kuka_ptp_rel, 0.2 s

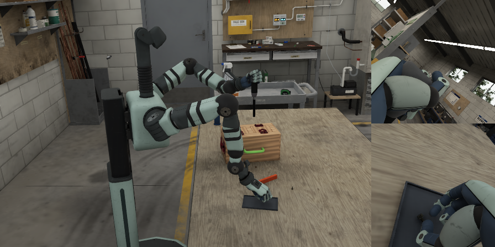R joints 120 29 2 117 17 41 32, 476 -347 15, 24 21 -95, 64 -77 0, 2, tips 15 29 91, 15 50 91, 6 36 61, -8 33 55. L joints 122 17 49 93 -46 24 22, 546 -115 505, -11 -95 31, -97 4 -23, 0, tips 33 -54 86, 17 -30 64, 5 -28 61, -8 -26 55. Torso joints 690. Base. Camera -135 -1635 892, 20 92 -34, 97 -23 -5

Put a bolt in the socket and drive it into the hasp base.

R: PTP_REL {A1 -3.37, A2 -3.25, A3 5.71, A4 -2.59, A5 13.19, A6 -3.35, A7 16.42}
R: GRIP(1.6)
R: SET_middle({middle_x 0.0, middle_y -0.1, middle_z 1.4})
L: PTP_REL {A1 0.05, A2 -0.03, A3 0.02, A4 0.07, A5 0.03, A6 0.08, A7 -0.04}
